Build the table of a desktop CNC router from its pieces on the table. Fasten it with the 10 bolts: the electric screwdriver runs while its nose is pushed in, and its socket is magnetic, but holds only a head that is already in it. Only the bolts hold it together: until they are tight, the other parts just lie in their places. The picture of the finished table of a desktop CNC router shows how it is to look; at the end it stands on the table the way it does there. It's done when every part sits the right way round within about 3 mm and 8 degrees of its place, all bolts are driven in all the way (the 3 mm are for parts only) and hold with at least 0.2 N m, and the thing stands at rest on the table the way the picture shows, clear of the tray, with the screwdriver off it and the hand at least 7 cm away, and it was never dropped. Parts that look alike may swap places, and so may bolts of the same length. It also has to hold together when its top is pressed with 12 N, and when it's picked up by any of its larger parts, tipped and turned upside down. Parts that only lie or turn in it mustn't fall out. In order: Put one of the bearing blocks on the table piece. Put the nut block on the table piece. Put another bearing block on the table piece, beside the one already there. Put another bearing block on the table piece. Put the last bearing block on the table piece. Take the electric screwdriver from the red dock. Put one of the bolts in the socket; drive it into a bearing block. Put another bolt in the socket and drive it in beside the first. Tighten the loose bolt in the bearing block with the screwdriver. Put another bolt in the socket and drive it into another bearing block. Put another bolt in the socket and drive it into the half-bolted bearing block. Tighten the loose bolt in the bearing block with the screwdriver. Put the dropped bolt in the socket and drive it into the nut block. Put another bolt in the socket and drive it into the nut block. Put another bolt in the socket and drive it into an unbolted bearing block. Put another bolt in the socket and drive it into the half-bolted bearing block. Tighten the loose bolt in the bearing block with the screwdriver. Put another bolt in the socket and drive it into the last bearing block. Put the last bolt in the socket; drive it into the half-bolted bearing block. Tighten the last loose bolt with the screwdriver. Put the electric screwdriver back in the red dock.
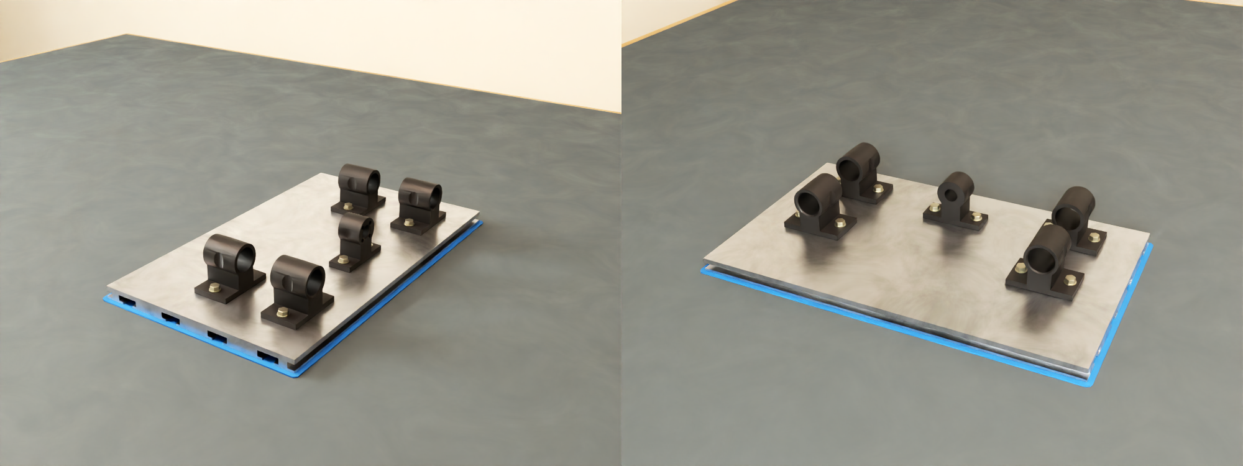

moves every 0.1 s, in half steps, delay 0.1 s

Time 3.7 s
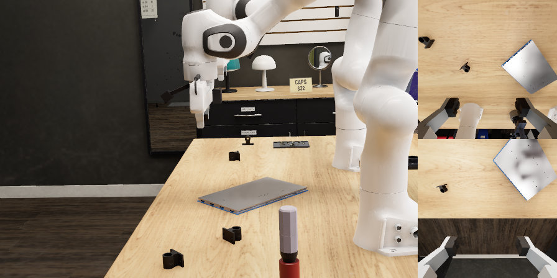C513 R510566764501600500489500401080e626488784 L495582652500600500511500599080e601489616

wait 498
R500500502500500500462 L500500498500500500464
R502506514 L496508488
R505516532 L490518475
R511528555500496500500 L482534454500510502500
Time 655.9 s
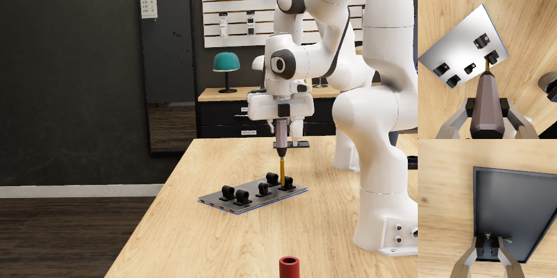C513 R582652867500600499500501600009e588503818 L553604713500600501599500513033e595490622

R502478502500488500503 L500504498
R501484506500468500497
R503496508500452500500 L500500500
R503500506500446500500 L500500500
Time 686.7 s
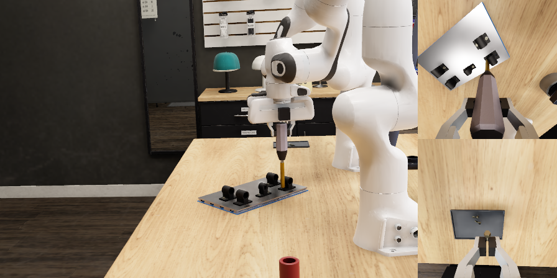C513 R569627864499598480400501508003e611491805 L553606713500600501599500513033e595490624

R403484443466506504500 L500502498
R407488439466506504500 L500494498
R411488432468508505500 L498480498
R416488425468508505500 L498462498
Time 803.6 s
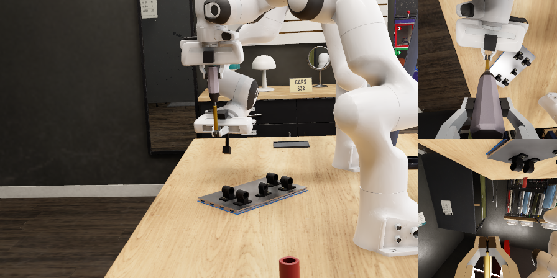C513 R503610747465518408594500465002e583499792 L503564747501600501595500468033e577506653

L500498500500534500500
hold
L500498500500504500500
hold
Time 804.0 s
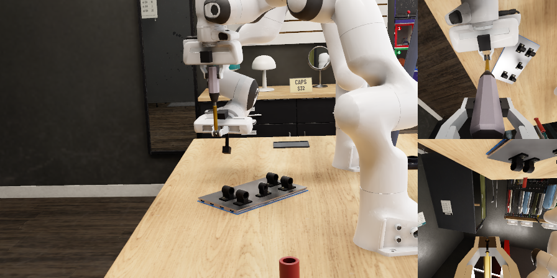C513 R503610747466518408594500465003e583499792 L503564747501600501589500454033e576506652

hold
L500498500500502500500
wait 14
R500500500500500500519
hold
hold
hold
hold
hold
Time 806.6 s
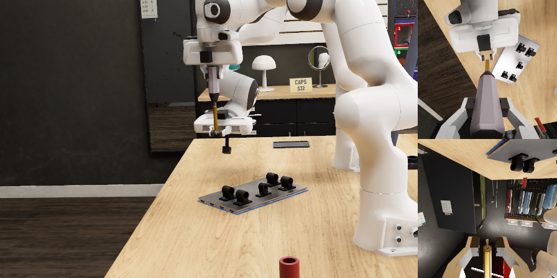C513 R503610747466518408594500465022e583499792 L503564747501600501589500453033e576506652

R512492536 L489500461500498500500
R517490564 L491506433500490500500
R520490586 L501514409500482500500
R519490602 L511522397500476500500
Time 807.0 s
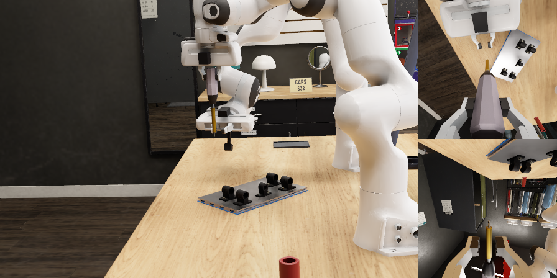C513 R505609756465518408594500465022e587497795 L501565737501600501591500458033e580500643

R518492607 L521528395500472498500
R514496607 L528532398500470498500
R514500605 L530532400498470500500
R512502608 L530532400498470500500
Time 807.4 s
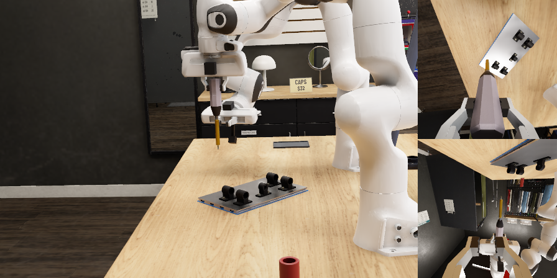C513 R509607778465518408594500465022e588498802 L505572715500600502598500478033e587492627

R512502608 L530532400500470498500
R511502602 L530536402500470498500
R509502588 L531544406498472498500e522492436
R507500566 L527558416498474498500
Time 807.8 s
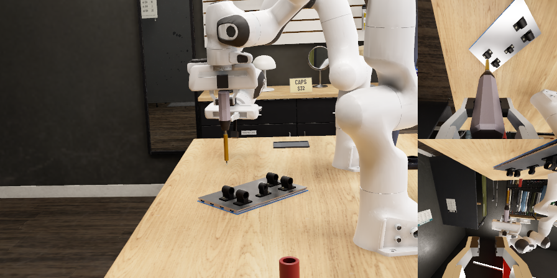C513 R512608800465518408594500465022e587500810 L512580694500600502600500500033e593489612

R505500542 L521568434500478498500
R501500520 L516572461
L508566487498496500500
L502552498
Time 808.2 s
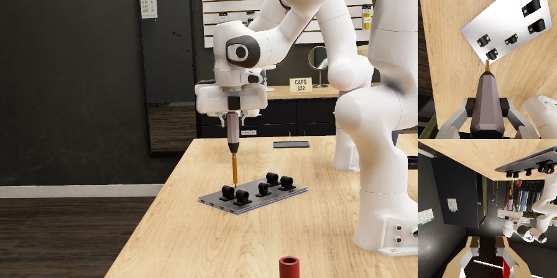C513 R513608808466518408594500465022e586502812 L516595682500600502599500513033e593489610

L502534500
L500514500
hold
hold
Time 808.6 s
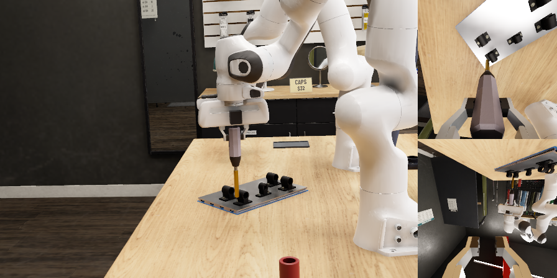C513 R513608808466518408594500465022e586501812 L516601682500600501599500513033e591489613

hold
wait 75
L502500502
L505502505
L505504505
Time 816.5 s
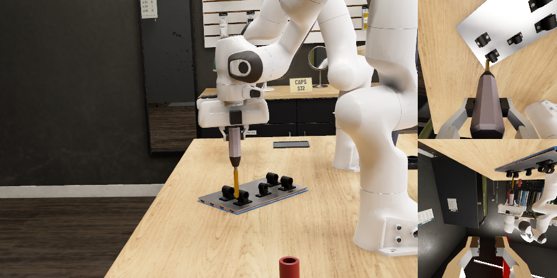C513 R513608808466518408594500465022e586501812 L516601682500600501599500513033e591489613

L503504504
L500504502
hold
L500500500
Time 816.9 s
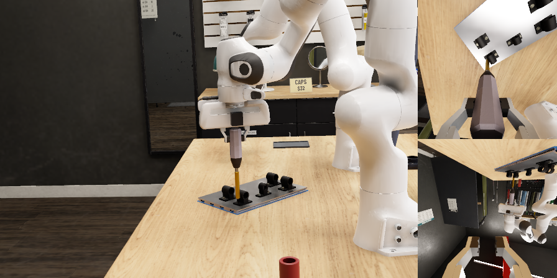C513 R513608808466518408594500465022e586501812 L517603683500600501599500513033e591489614

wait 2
L500500500
hold
L500500500
L498500500
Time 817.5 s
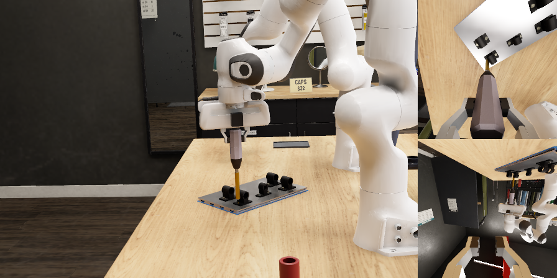C513 R513608808466518408594500465022e586501812 L517603683500600501599500513033e591489615

L498502500
hold
hold
hold
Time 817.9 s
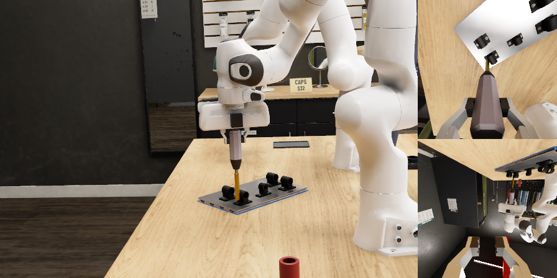C513 R513608808466518408594500465022e586501812 L516604683500600501599500513033e590489615

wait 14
L502502500
L502504500
hold
L500500500
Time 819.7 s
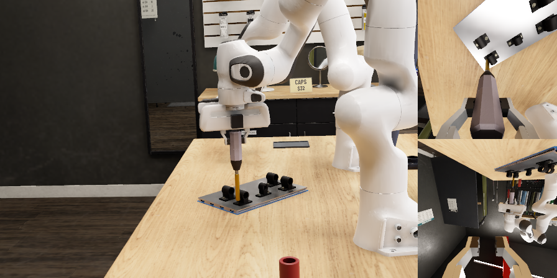C513 R513608808466518408594500465022e586501812 L517604683500600501599500513033e590489615

L500500500
hold
L500500500
hold
L500502500
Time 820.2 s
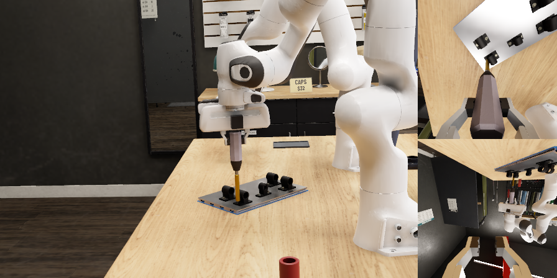C513 R513608808466518408594500465022e586501812 L517605683500600501599500513033e590490616

hold
L500502500
hold
hold
hold
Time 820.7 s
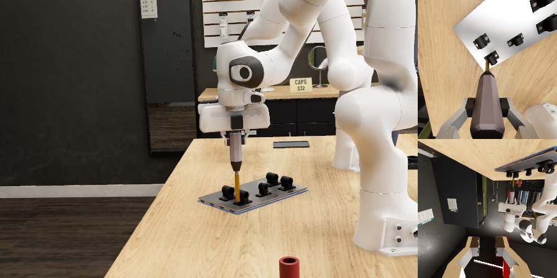C513 R513608808466518408594500465022e586501812 L516605683500600501599500513033e590490616

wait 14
L502506500
L502508500
L500510500
L500510500
hold
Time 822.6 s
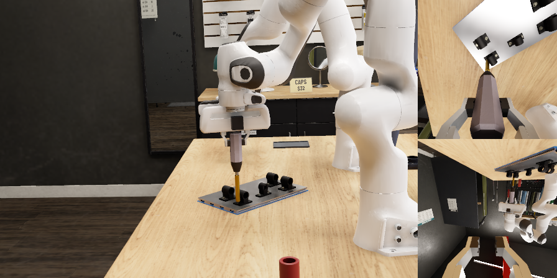C513 R513608808466518408594500465022e586501812 L516606683500600501599500513033e590490617

hold
hold
hold
L502508498
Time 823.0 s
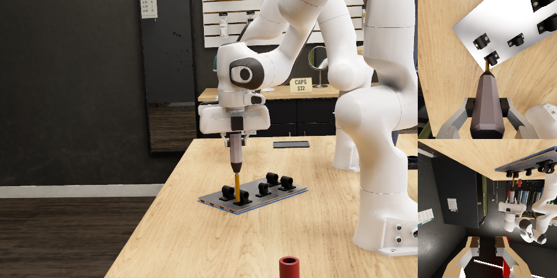C513 R513608808466518408594500465022e586501812 L517606683500600501599500513033e590490617

hold
L500508500
hold
hold
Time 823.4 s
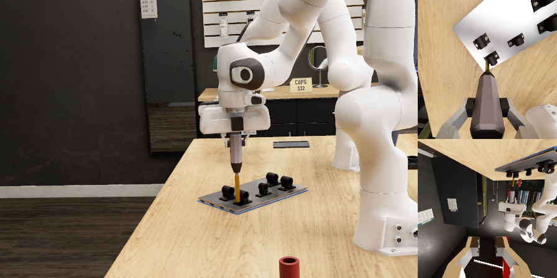C513 R513608808466518408594500465022e586501812 L516606683500600501599500513033e589490617

L502508498
hold
hold
L500508500
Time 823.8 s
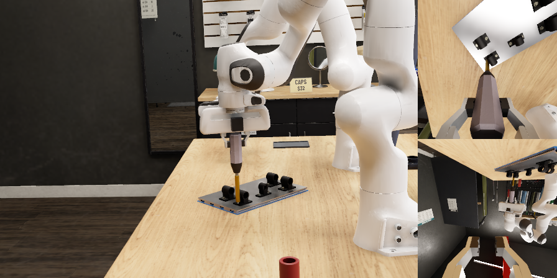C513 R513608808466518408594500465022e586501812 L517606683500600501599500513033e590490617

hold
hold
hold
hold
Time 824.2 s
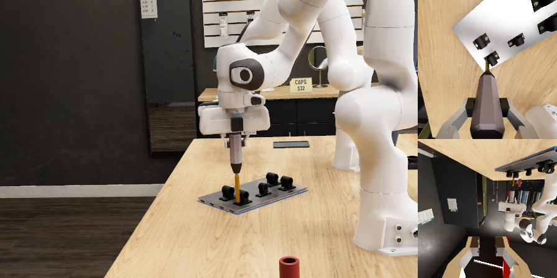C513 R513608808466518408594500465022e586501812 L516607683500600501599500513033e589490617

L502508500
hold
hold
hold
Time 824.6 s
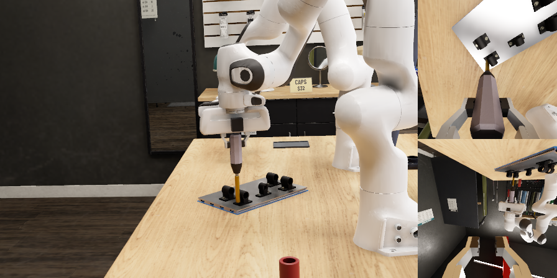C513 R513608808466518408594500465022e586501812 L517607683500600501599500513033e589490617

L500508500
hold
hold
L502508500
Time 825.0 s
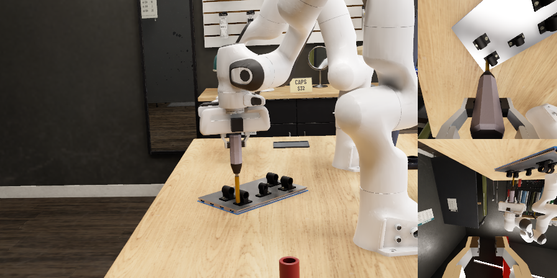C513 R513608808466518408594500465022e586501812 L516607683500600501599500513033e589490617

hold
L502508498
hold
hold
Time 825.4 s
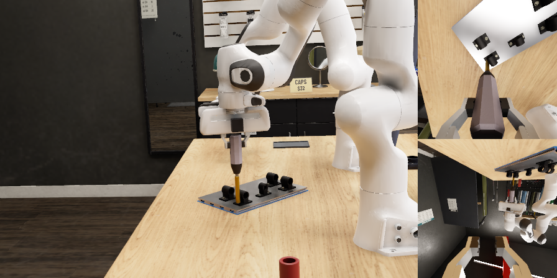C513 R513608808466518408594500465022e586501812 L517607683500600501599500513033e589490617

L500508500
hold
L502508500
hold
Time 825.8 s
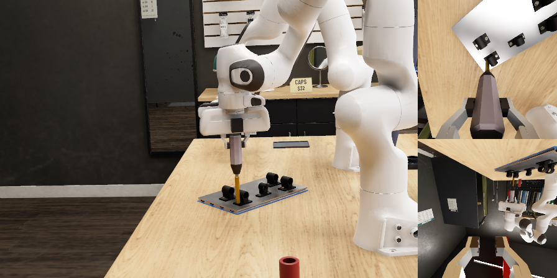C513 R513608808466518408594500465022e586501812 L516607683500600501599500513033e589490618

hold
hold
L500508500
hold
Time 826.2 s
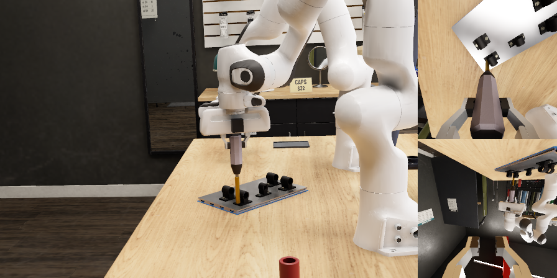C513 R513608808466518408594500465022e586501812 L517607683500600501599500514033e589490618

hold
hold
hold
hold
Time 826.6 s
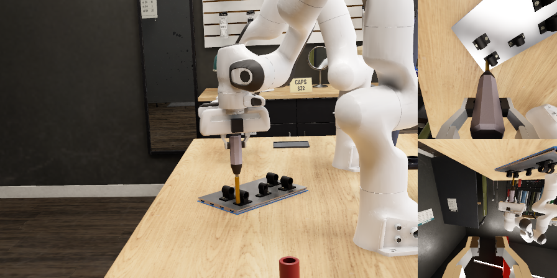C513 R513608808466518408594500465022e586501812 L516607683500600501599500513033e589490618

hold
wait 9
L502504498
L502496498
L500486498
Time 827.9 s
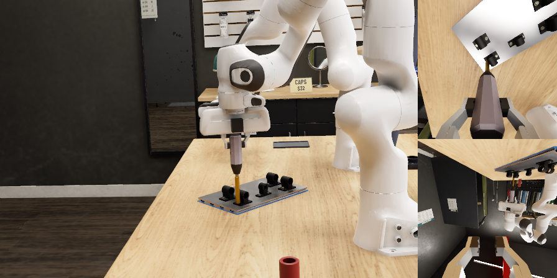C513 R513608808466518408594500465022e586501812 L517607683500600501599500513033e590490617

L500480498
L498462498
L496442499
L501434506
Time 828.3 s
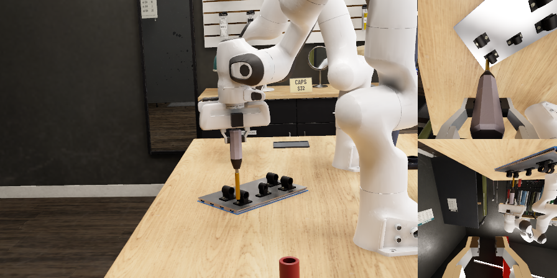C513 R513608808466518408594500465022e586502812 L516600682500600501599500513033e592489612

L513436514
L529458526
L542492535
L538526530
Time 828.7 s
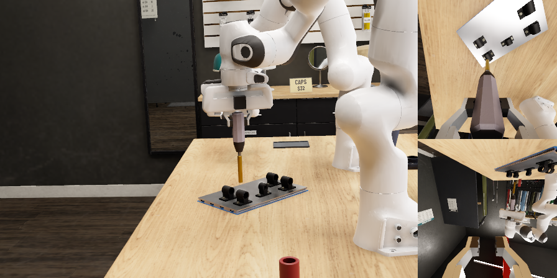C513 R513608808466518408594500465022e586502812 L522592687500600501599500514033e595488608

L519548515
L505552503
L500542500
L498526498
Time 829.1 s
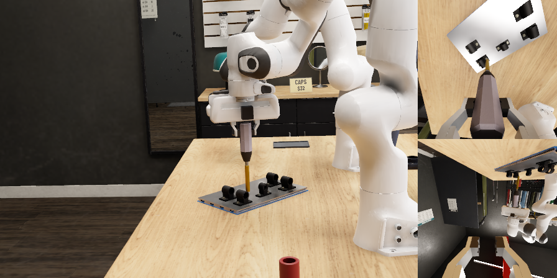C513 R513608808466518408594500465022e586501812 L524602689500600501599500513033e593489614

L495514497
L495506497
L498504498
L500504500
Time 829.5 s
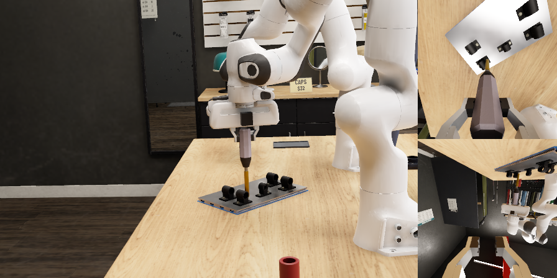C513 R513608808466518408594500465022e586501812 L524604689500600501599500513033e592489616

hold
L500502500
hold
L500504500
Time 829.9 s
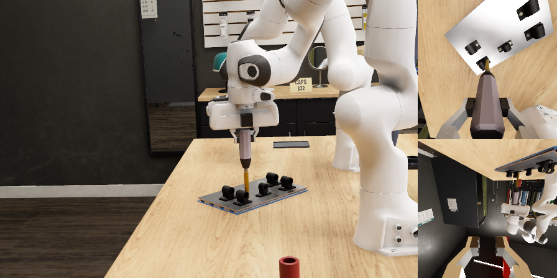C513 R513608808466518408594500465022e586501812 L524605689500600501599500513033e592489616

L500506500
L500508500
hold
L500508500
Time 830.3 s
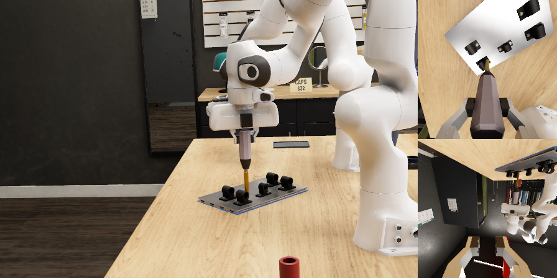C513 R513608808466518408594500465022e586501812 L523605689500600501599500513033e591489617

hold
L502508500
L500506500
L500508500
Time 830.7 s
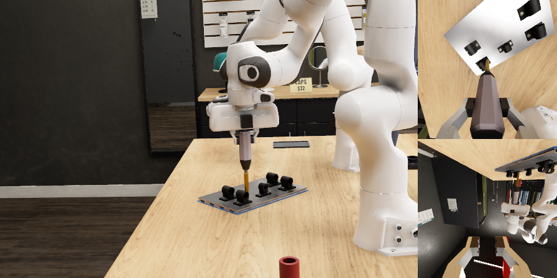C513 R513608808466518408594500465022e586501812 L524606689500600501599500513033e591489617

L500510500
hold
L502508500
L502508498
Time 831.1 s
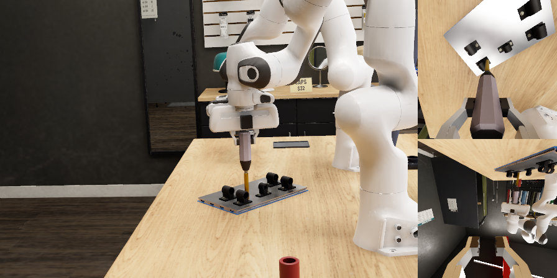C513 R513608808466518408594500465022e586501812 L523606689500600501599500513033e591490618

hold
L500508500
hold
hold
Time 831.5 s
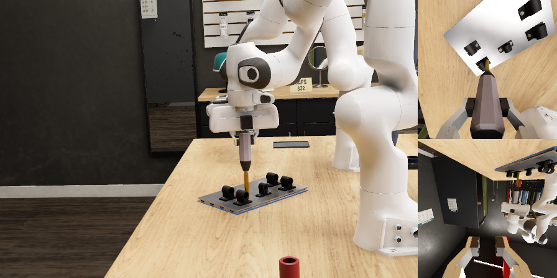C513 R513608808466518408594500465022e586501812 L523607689500600501599500513033e591490618

L502508498
hold
hold
L502508500
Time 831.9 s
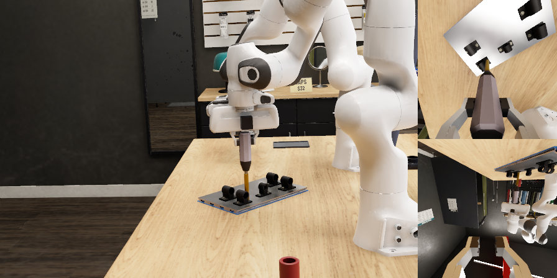C513 R513608808466518408594500465022e586501812 L524607689500600501599500513033e591490618

hold
hold
hold
L500508500
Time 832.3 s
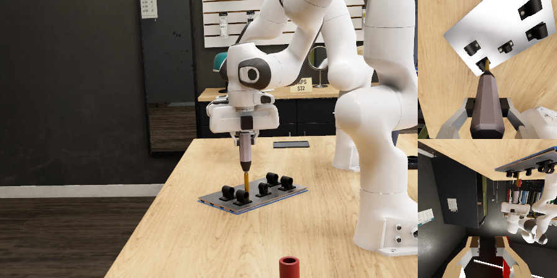C513 R513608808466518408594500465022e586501812 L524607689500600501599500513033e591490618

hold
L502508500
L502508498
hold
